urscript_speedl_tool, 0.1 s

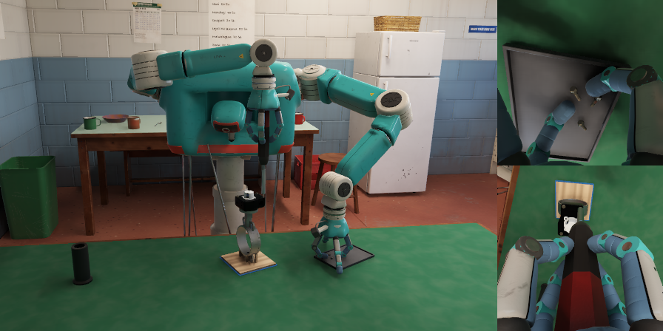R 41 237 1121, 2 100 0, -17 0 -98, 21, tips 0 -17 123, 18 0 122, 0 18 123, -16 0 123. L 240 585 1136, 1 100 -1, -100 1 -3, 19, tips 0 16 111, 96 0 108, 0 -16 111, -95 0 109. Base. Camera 587, 0 27 96, 100 -1 0

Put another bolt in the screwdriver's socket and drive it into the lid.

speedl(in_tool([0.000, 0.000, 0.000, 0.00, 0.00, 0.00]), a=5) # right
rq_move(243) # right
set_thumb([0.000, 0.000, 0.000]) # right
set_index([0.000, 0.000, 0.000]) # right
set_middle([0.000, 0.000, 0.000]) # right
set_ring([0.000, 0.000, 0.000]) # right
speedl(in_tool([0.000, 0.000, 0.000, 0.00, 0.00, 0.00]), a=5) # left
rq_move(205) # left
set_thumb([0.000, 0.000, 0.000]) # left
set_index([0.000, 0.000, 0.000]) # left
set_middle([0.000, 0.000, 0.000]) # left
set_ring([0.000, 0.000, 0.000]) # left
set_base([0.000, 0.000, 0.00])
